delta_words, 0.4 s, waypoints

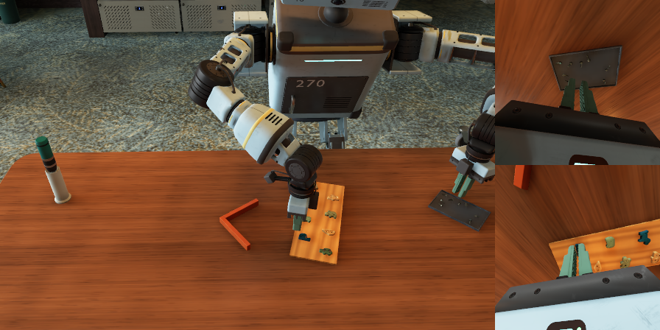R 131 835 786, 0 100 0, 24 0 97, 6. L 611 828 909, -9 99 -5, 45 0 -89, 11. Base. Camera 893, 0 63 78, 100 0 0

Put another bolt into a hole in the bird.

R up 1 tipaway 0 close 6 L right 10 down 25 away 1 ccw 7 tipright 1 close 1
